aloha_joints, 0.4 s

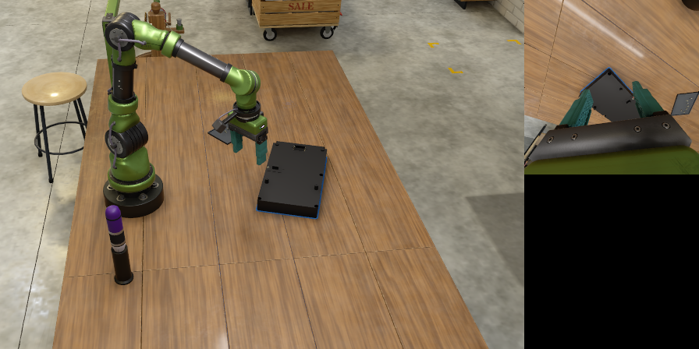R joints 42 0 23 113 -17 76 -84, 321 -97 972, 7 6 -100, -66 75 0, 72. Camera 143 -1389 1902, 13 78 -61, 99 -14 3
[0.740, 0.008, 0.398, 1.970, -0.289, 1.324, -1.474, 0.77]

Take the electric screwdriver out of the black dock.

[0.798, -0.026, 0.319, 2.003, -0.269, 1.276, -1.121, 0.77]
